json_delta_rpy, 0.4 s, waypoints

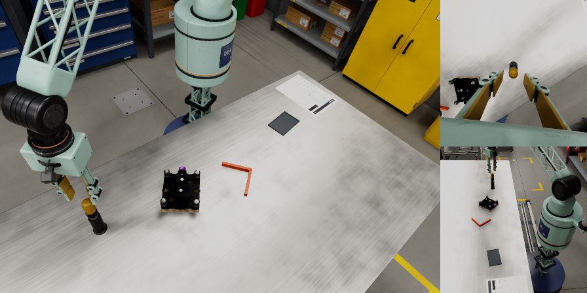R 178 -942 239, 0 0 -100, -91 -41 0, 62. Base. Camera 683 -1148 1011, -26 59 -76, 86 51 9

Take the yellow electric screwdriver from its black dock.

{"arm": {"position": {"x": 0.1, "y": 0.9, "z": -5.0}, "rotation": {"roll": 0.0, "pitch": 0.0, "yaw": 3.5}, "grip": 0.32}}
